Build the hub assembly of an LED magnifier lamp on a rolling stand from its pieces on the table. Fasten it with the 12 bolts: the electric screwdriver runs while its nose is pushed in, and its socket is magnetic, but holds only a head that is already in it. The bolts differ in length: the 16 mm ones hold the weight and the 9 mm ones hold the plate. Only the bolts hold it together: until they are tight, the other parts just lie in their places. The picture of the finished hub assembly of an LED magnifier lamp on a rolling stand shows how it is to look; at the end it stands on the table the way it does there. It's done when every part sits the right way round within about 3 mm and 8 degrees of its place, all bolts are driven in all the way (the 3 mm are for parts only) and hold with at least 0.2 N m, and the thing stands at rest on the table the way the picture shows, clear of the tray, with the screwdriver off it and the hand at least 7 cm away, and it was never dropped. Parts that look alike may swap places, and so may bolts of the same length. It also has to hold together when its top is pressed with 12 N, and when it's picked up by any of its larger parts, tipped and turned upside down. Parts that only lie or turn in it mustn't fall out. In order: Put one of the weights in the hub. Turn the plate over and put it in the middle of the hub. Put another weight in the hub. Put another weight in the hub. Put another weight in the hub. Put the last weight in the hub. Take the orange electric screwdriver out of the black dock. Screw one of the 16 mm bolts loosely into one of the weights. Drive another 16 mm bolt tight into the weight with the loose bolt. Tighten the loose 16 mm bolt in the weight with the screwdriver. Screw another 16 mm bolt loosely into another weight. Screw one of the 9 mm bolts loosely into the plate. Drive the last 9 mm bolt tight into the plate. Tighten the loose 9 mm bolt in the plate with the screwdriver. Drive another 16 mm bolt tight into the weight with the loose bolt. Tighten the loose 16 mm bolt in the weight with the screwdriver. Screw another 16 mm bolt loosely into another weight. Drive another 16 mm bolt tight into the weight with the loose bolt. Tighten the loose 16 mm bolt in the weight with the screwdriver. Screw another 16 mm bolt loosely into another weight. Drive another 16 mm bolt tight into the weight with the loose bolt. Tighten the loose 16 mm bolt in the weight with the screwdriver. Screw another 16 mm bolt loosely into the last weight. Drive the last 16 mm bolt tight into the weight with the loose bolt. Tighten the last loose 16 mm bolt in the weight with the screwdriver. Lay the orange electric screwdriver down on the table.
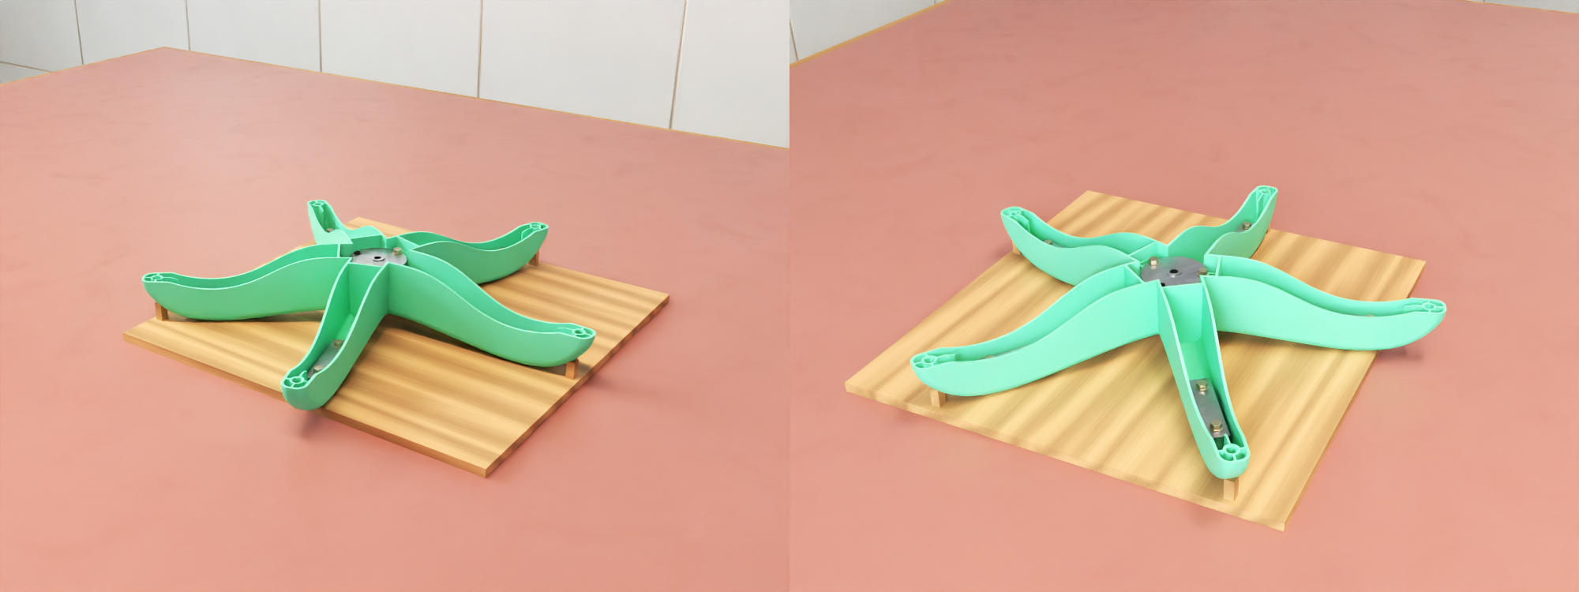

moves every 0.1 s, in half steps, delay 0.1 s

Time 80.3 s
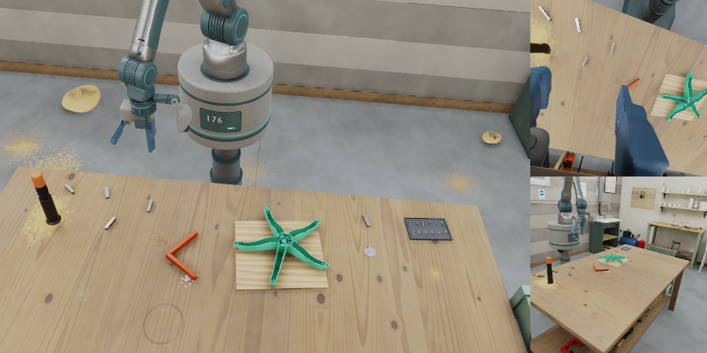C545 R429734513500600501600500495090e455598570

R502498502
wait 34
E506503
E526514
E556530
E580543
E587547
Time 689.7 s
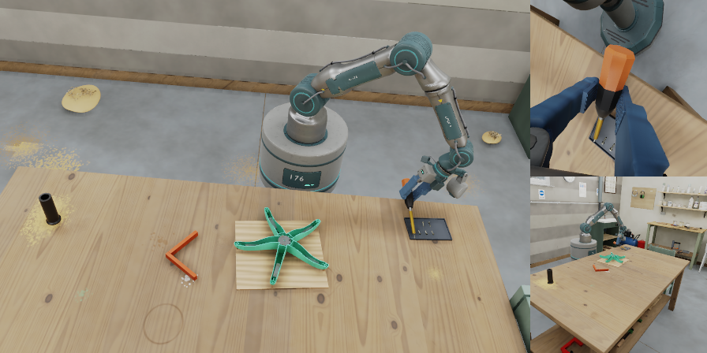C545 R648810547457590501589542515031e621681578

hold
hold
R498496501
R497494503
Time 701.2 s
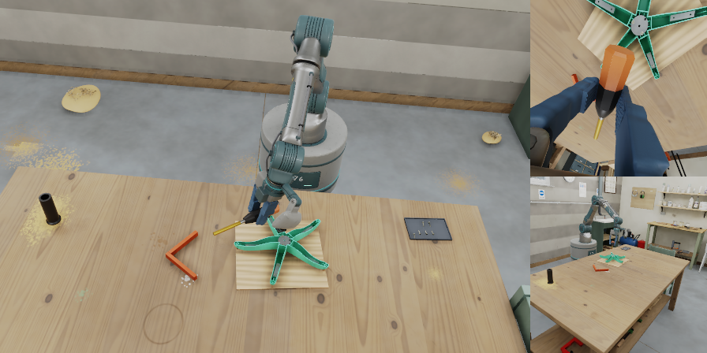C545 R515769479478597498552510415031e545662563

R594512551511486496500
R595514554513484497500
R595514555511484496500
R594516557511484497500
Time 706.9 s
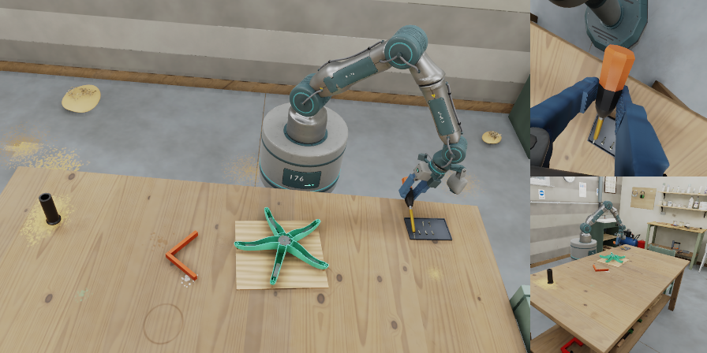C545 R649810549470595504595530511031e615676579

R498498498
R498498498
R496498497
hold
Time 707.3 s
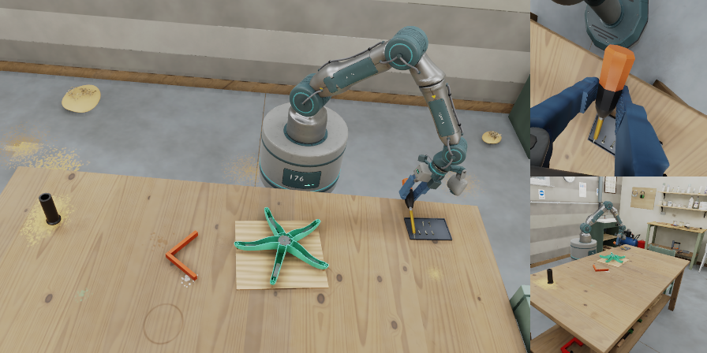C545 R649810548470595503595530511031e616676578

R498498500
R498498498
hold
R500496498
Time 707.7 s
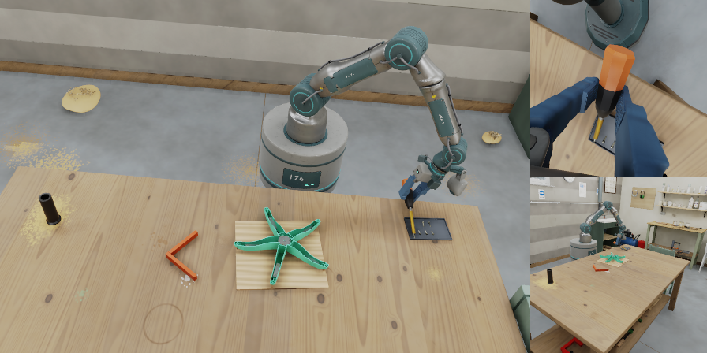C545 R649810547469595503595530511031e616677578

R500496500
R500494502
R499490506
R500486510
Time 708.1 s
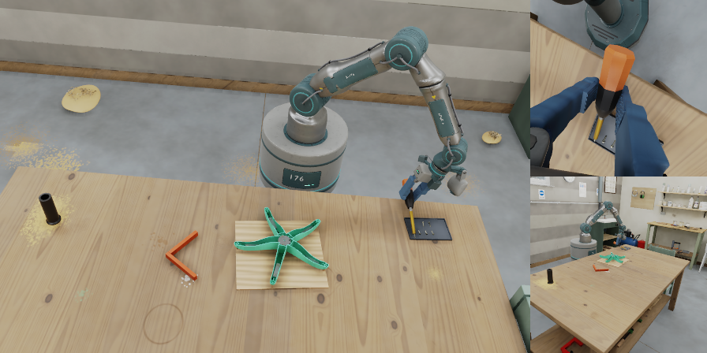C545 R649810547470595503595530511031e616677578

R500480510
R498476508
R497480505
R497488504
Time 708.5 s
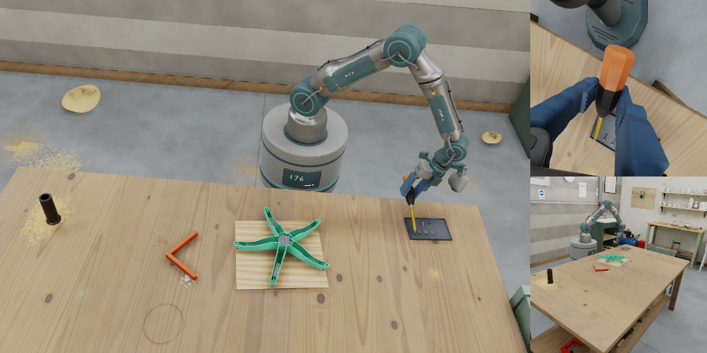C545 R649807549470595503595530511031e614675579

hold
hold
hold
hold
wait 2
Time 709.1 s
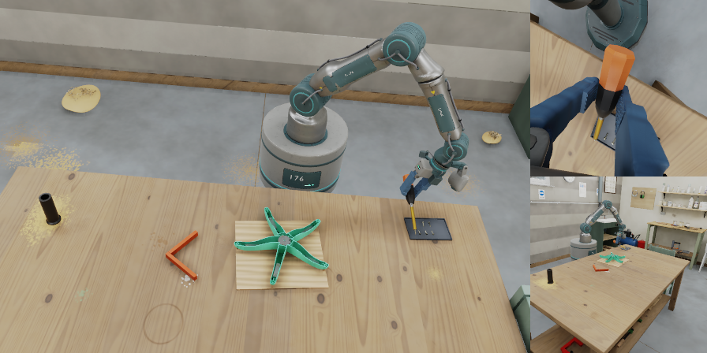C545 R649806549470595504595530511031e614674580

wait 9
R496492501
R485480501500496502500
R469464500501492504500
R451456501502488509500
